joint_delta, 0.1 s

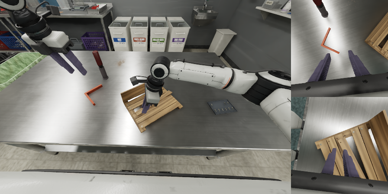R joints 79 20 -87 96 85 -78 -19, 427 17 81, -3 23 -97, 100 7 -2, 21. L joints 99 59 -81 95 91 -96 26, 514 329 255, 20 -4 -98, -17 -98 1, 56. Torso joints 324. Base. Head 2 51. Camera 146 2 528, 63 2 -78, 3 -100 0

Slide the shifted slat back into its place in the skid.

R503491499496479491639522 B500500500 E500500
